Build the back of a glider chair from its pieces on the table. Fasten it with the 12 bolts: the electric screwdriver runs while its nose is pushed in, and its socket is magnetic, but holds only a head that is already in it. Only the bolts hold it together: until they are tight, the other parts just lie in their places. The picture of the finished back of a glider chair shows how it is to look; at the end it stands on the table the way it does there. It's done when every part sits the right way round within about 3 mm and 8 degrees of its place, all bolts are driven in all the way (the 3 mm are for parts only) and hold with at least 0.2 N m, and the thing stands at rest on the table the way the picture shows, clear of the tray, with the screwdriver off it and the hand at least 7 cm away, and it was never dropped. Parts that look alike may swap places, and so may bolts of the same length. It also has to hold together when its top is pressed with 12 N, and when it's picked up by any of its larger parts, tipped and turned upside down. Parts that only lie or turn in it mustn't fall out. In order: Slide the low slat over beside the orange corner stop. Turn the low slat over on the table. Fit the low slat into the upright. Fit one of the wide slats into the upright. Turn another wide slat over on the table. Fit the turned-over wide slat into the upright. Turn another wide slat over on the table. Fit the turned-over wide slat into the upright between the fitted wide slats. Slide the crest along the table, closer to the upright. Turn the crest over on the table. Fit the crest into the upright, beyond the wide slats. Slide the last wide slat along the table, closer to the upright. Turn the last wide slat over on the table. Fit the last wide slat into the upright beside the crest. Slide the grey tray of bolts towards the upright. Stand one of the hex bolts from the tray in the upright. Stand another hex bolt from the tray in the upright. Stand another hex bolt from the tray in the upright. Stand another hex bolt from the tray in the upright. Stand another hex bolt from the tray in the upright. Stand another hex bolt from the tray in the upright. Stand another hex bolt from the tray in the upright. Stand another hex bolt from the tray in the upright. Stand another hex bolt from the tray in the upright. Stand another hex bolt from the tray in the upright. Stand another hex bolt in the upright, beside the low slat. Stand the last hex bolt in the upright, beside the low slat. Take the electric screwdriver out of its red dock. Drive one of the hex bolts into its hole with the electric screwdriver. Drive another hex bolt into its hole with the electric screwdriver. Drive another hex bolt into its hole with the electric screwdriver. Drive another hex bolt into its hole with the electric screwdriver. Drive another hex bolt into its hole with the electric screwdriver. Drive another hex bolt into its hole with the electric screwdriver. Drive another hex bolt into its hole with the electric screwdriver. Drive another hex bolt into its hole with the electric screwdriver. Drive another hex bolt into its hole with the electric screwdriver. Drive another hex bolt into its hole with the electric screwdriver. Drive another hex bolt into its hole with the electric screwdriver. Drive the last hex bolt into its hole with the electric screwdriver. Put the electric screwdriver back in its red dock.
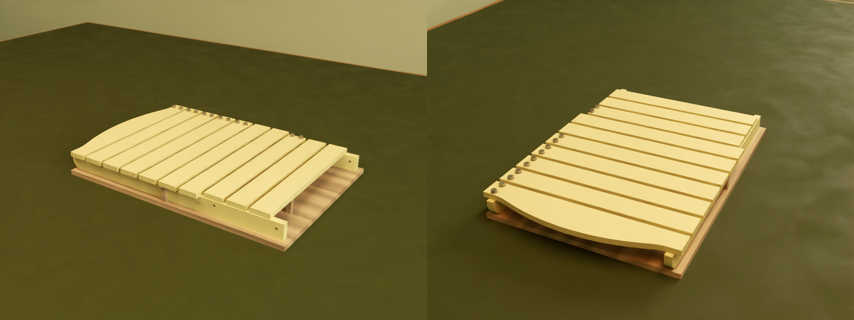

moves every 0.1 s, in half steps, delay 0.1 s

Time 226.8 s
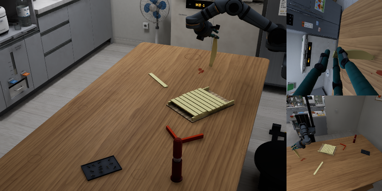C530 R612680760560546566548545425027e620619701

R533482482527502474500
R527492485523502475500
R520502489519500482500
R513514496510500490500
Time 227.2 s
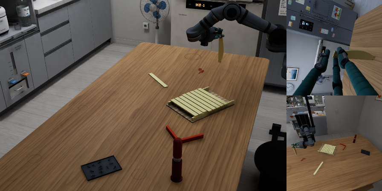C530 R618677756566522572557549433027e616624696

R504524499504500496500
R500530500
R500530500
R501524499
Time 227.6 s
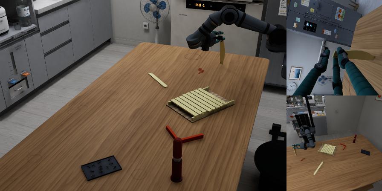C530 R619682756566517573558549435027e613630696

R501520499
R497514497
R493508496
R487502487
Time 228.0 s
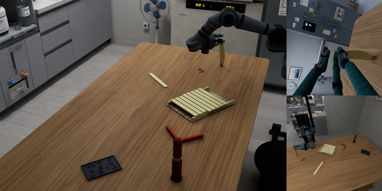C530 R618686755567517573558549435027e612633696

R483502480
R474500470
R465500461499500501500
R460504455496500504500
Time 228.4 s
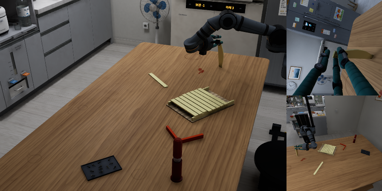C530 R614686750567518573558549435027e611635693

R457508453493500507500
R456512451486500511500
R456516451481500515500
R456522454478500521500
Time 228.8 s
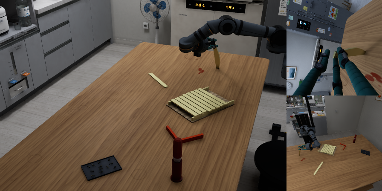C530 R604688740565528570554547431027e609641686

R456530454476498524500
R457538455473498526500
R458542460473500526500
R460548464473500526500
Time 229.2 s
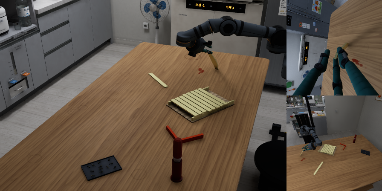C530 R595695730558551563547543422027e609641683

R462556467473500526500
R468560470473500526500
R471564473473500526500
R475564477473500526500
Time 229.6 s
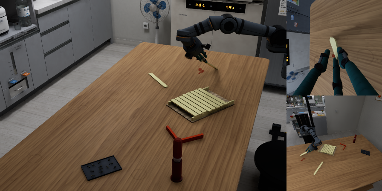C530 R588707723547572551540535415027e609638684

R481562480471500525500
R486554486476500524500
R490544490481500518500
R492534491486500514500e507480513
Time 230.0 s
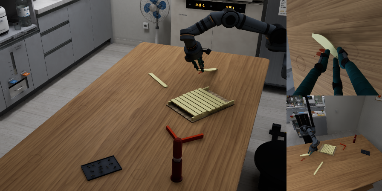C530 R584719719534586538535526410027e612632690

R494526494488502511500
R497522494490502510500
R499522499490500510500
R500524500490500507500
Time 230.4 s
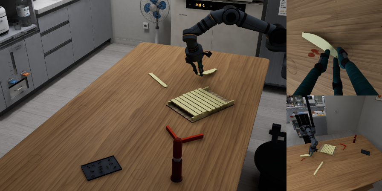C530 R583725718528591531533521408027e613629692

R501524499490500507500
R500522497491500508500
R500518500493500507500
R500516500494500506500
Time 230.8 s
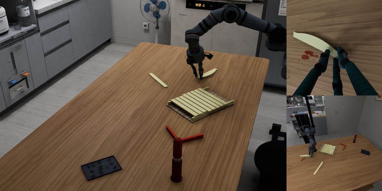C530 R583730717523594525532517407027e614627695

R500512500496500504510
R499506499
R500502500
hold
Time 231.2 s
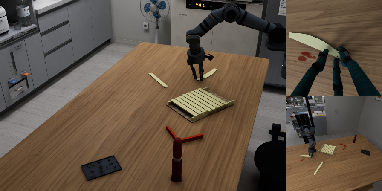C530 R583732717521595522531515406037e615627697

hold
R500498500
R500494500
R501486501499502501500
R507480504497506503529
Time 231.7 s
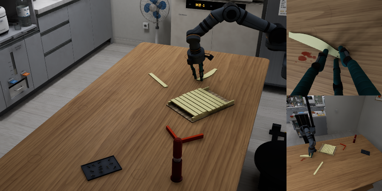C530 R583732717521595522531515406037e615626697

R515478510494514506500
R524480516491522508500
R529480522490526513500
R532482525488530514500
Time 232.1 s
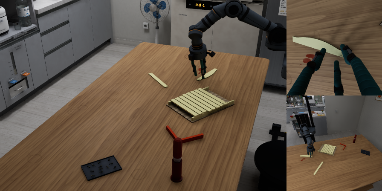C530 R586728719519597517521513403056e619620701

R535482525488532514500
R535480525490532515500
R534482523490530515500
R532484522491528514500
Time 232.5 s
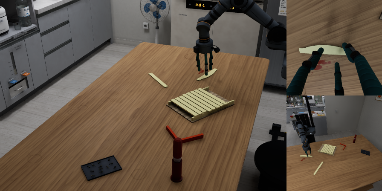C530 R593724725510599506497506400066e628610710

R525488520494524511500
R518492516497516508500
R508496509499508504500
R503498503499504501500
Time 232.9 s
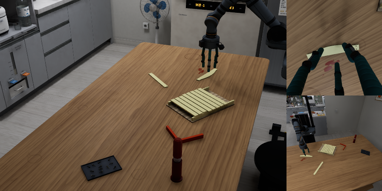C530 R599721729501600501480501402066e637604715

hold
hold
hold
R500500500
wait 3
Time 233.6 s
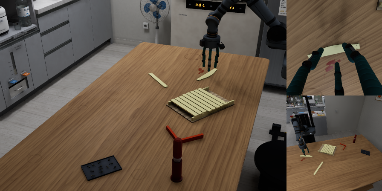C530 R599720729500600500478500402066e637604715

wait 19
R501504501500500500506
R503512503
R504524504500498500500
R504534504
R504540507500498500500
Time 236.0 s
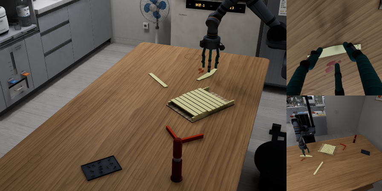C530 R600723730500600500479500402072e636605716

R504536507
R503530506
R500522503
R500514500
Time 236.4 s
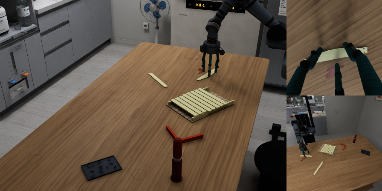C530 R601731731500600500480500402072e633609719

hold
R500502500
hold
R500500500500500500474
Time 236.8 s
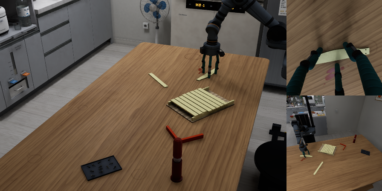C530 R601733731500600500480500402072e632610719

hold
hold
hold
hold
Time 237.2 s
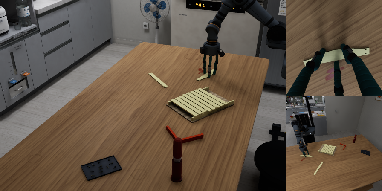C530 R601733731500600500480500402052e632610719

hold
hold
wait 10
R500498500
R500494500
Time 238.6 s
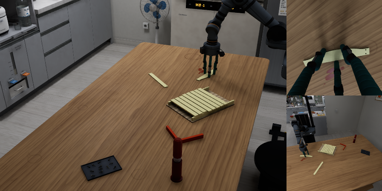C530 R601733731500600500479500402051e632610719

R500484500
R501478499
R501476499
R500476500
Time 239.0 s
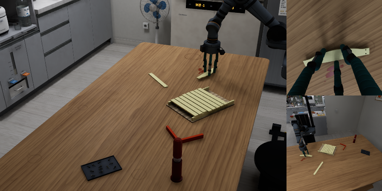C530 R601729731500600500479500402051e633608718

R500480500
R499488499
R497494500
hold
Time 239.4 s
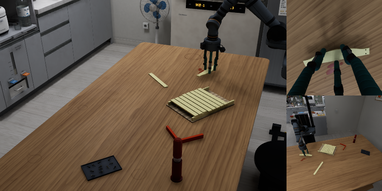C530 R601726731500600500480500402051e635606718

R500500500
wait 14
R501496496500498500500
R502486487500492500500
R502474473500484500500
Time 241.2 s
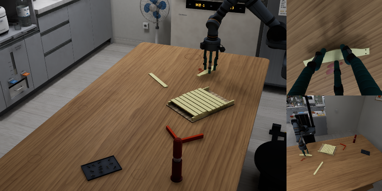C530 R601725731500600500480500402051e636606717

R502464456500476500500
R502464442500470500500
R503474434500464497500
R503486431499462499500
